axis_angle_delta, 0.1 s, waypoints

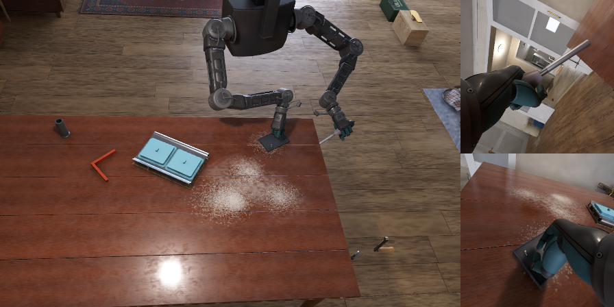R 436 11 21, 21 18 -96, 64 -77 0, 3, tips 17 34 106, 18 60 108, 6 43 74, -10 40 66. L 617 278 120, 58 38 -72, -82 28 -50, 0, tips 36 -61 104, 20 -34 73, 5 -33 72, -9 -30 66. Base. Camera 1385 -773 1419, -53 28 -80, 36 93 8

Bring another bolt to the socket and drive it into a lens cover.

right position: 1.5 1.3 -1.2; rotation: 0.04 0.72 0.70 0.2; gripper: 0.2; thumb: 0.0 0.1 0.0; index: 0.0 0.0 0.0; middle: 0.0 0.0 0.0; ring: 0.0 0.0 -0.1
left position: 0.0 0.0 0.1; rotation: -0.87 0.48 -0.06 0.2; thumb: -0.1 -0.3 -0.1; index: 0.1 -1.0 -1.6; middle: 0.0 -1.0 -1.5; ring: -0.2 -1.1 -1.1
base: 0.0 0.0 0.0
